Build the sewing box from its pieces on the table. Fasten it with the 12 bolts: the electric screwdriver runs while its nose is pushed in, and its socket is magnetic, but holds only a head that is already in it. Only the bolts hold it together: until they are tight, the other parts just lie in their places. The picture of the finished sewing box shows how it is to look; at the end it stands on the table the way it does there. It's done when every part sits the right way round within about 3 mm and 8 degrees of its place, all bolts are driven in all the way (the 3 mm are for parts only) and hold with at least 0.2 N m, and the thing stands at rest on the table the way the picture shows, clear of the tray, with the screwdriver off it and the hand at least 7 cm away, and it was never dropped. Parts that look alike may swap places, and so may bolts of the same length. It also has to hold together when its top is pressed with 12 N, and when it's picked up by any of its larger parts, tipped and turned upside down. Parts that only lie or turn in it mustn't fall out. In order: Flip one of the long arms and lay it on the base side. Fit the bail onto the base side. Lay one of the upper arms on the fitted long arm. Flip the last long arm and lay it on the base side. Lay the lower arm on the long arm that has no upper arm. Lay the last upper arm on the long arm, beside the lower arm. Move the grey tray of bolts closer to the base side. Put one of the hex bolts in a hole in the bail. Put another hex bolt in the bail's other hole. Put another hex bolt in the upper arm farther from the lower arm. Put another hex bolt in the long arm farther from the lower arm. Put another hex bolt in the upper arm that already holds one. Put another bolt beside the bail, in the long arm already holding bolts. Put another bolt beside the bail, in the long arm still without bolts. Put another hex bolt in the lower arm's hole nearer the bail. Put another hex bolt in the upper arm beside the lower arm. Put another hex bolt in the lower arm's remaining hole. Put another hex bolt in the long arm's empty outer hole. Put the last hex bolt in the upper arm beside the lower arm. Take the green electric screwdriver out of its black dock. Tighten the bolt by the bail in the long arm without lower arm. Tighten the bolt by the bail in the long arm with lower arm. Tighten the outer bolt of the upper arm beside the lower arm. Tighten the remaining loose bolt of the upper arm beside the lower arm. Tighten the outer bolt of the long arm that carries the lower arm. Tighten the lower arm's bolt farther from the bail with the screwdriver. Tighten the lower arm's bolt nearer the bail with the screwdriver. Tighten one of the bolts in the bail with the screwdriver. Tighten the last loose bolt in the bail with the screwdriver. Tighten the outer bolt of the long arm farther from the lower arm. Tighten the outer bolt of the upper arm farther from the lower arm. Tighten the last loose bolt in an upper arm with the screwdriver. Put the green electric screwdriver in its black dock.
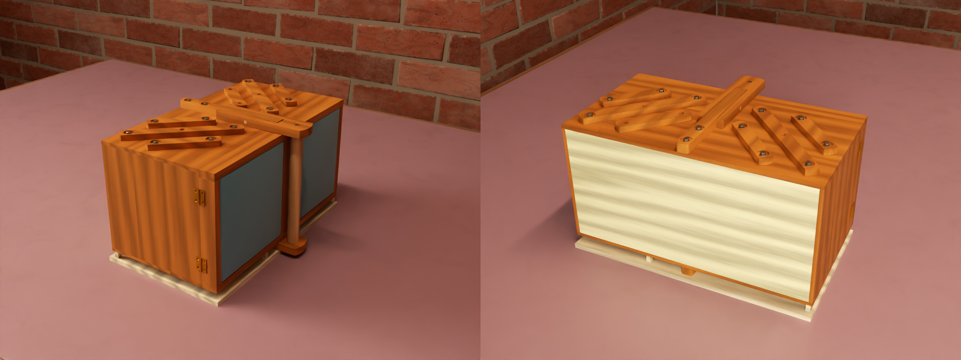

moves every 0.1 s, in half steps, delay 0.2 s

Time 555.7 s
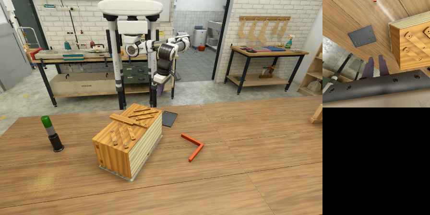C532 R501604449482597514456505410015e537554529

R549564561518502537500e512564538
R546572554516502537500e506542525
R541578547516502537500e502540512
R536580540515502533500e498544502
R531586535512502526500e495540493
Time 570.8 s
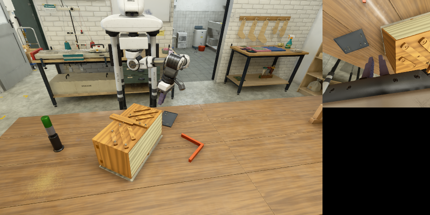C532 R502616440465594506461491408015e535584523

R529594521527490547500
R522594516524494538500
R516590511518496527500
R513570508510498514500
R509550508505500505500
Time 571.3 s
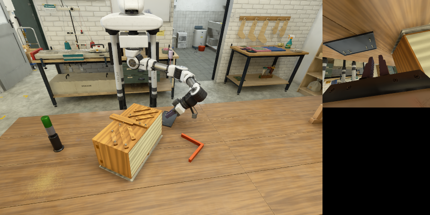C532 R509638445433571520469498405015e535599522

R503528505e502510500
R502512502500500500500
R502500500
hold
hold
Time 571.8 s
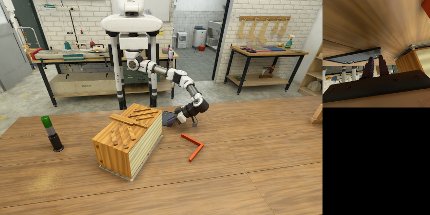C532 R511648446429567522470500405015e534607521

hold
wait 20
R500502500500500500495
R498506498500502500500
R498510498500504500500
R500512498500502500505
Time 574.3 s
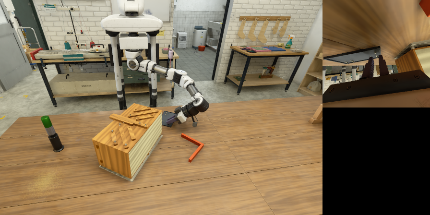C532 R511648446429567522470500405015e534607521

R502512500
R503506507
R504502511
hold
R500504502
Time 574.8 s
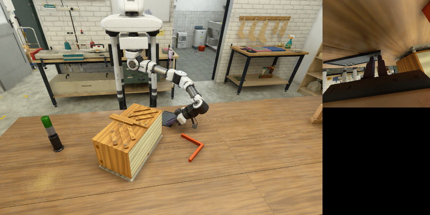C532 R511650446430567523469500405010e533608521

R498506498
R498508498
hold
R500504500
R500504500500500500490
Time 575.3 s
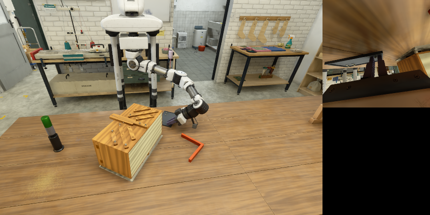C532 R511651447430567523469500405010e533608521

hold
hold
hold
hold
hold
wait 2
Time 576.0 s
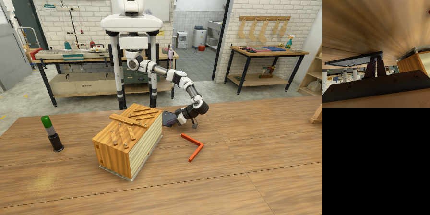C532 R511651447429567523468500405006e533608521

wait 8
R500502500
R500494500
R498482498
R497458495
R493436493e503462494
R490416488499502496500
R486404486497502491500
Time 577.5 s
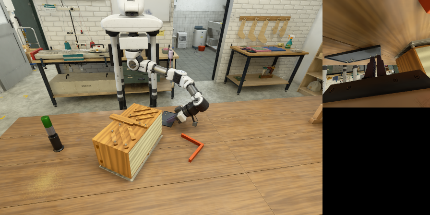C532 R511643446430567523469500405006e534604521

R484400483493500483500
R483398479488500472500e502402500
R478398476484500459500e493376503
R472400473481500452500
R469408467482500448500e471394491
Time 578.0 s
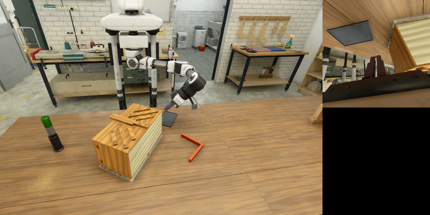C532 R506616441447583518468499405006e534581520

R467408456480502446500
R459418451480502446500
R454426444478502446500
R448440435478502446500e435436449
R440454430481502444500e431458436
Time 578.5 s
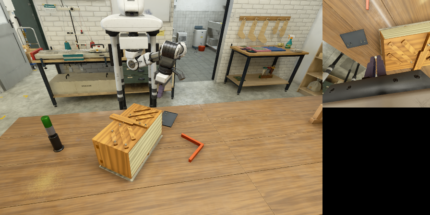C532 R496593429493600501466499406006e522555514

R437478429481500444500e431482426
R437502429480500446500
R442532434483502453500
R451552441486502459500
R465568456490500472500
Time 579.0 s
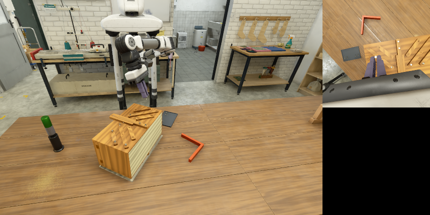C532 R480590411540590485465500407006e504549496

R477570470492500485500
R487558482497502493500
R493540491e496512489
R496520497
hold
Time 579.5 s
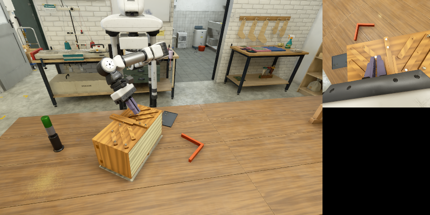C532 R474605403553582480464500407006e497555487

hold
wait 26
R500502500
R500504498
R500508498
R498508498
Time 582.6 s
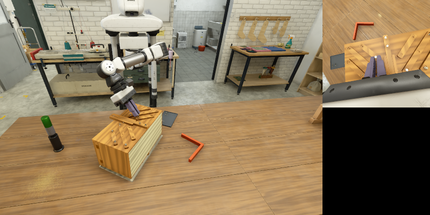C532 R474606403553582480464500407006e497555487

R498508500
R500506500
R500506500
R500504500
R500504500
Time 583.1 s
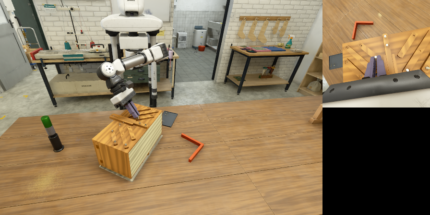C532 R474607403553582480464500407006e497556486

hold
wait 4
R500500500500500500514
R500500500500500500506
hold
hold
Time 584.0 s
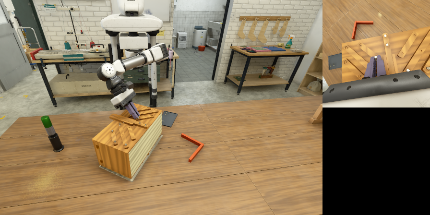C532 R474608403553582480464500407006e497556486

hold
hold
hold
hold
hold
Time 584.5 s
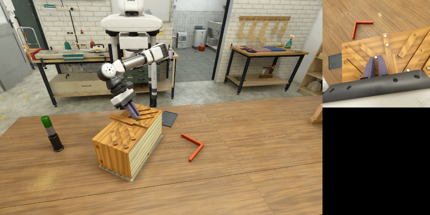C532 R474608403553582480464500407012e497556486

hold
hold
hold
hold
hold
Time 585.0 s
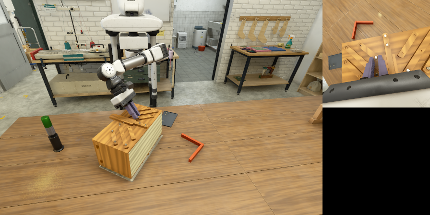C532 R474608403553582480464500407012e497556486

hold
hold
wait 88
R500496500
R500488500
R500476500e498474500
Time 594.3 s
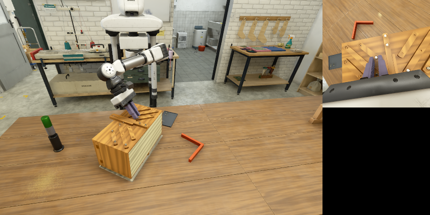C532 R474608403553582480464500407012e497556486

R500462500e500458498
R500450500e500446498
R500446500e500442498
R500438500e502436498
R500434500e503432496
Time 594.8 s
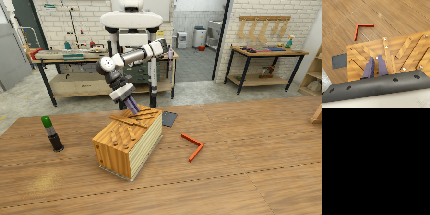C532 R474599403553582480464500407012e497545487

R500432500e505428495
R500434500e508426491
R500438500e512430490
R500446500e514436486
R500454500e515442484
